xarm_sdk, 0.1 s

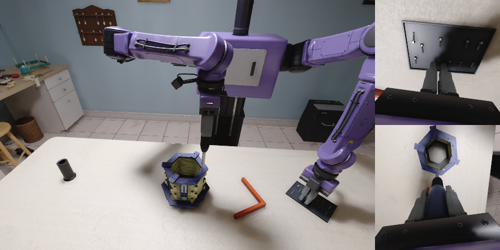R 449 -101 318, -1 0 -100, -100 -7 1, 35. L 426 288 26, 9 -11 -99, 75 66 0, 9. Base. Camera 889 -95 620, -82 -12 -56, -15 99 1
right.set_servo_cartesian([449.1, -100.5, 317.9, 179.6, 0.2, -85.8])
right.set_gripper_position(313)
left.set_servo_cartesian([426.3, 288.4, 26.2, -179.9, 8.1, 131.2])
left.set_gripper_position(84)
base.move(0.0, 0.0, 0.0)

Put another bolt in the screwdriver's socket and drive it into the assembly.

right.set_servo_cartesian([449.5, -101.4, 314.8, 179.6, 0.2, -85.8])
right.set_gripper_position(223)
left.set_servo_cartesian([426.7, 287.4, 18.0, -180.0, 8.1, 132.2])
left.set_gripper_position(87)
